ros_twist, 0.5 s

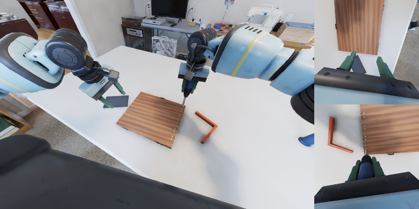R 599 -30 931, 0 0 -100, 0 100 0, 32. L 442 250 960, 18 -18 -97, -92 32 -23, 62. Base. Head 14 50. Camera 201 19 1270, 62 16 -77, 24 -97 0

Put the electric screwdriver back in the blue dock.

right_twist: {linear: {x: -0.001, y: -0.001, z: 0.000}, angular: {x: 0.00, y: 0.00, z: 0.00}}
right_gripper: {position: 0.000}
left_twist: {linear: {x: -0.055, y: 0.110, z: 0.080}, angular: {x: 0.35, y: -0.06, z: -0.13}}
left_gripper: {position: 0.062}
cmd_vel: {linear: {x: 0.000, y: 0.000}, angular: {z: 0.000}}
head: {pan: 0.00, tilt: 0.00}
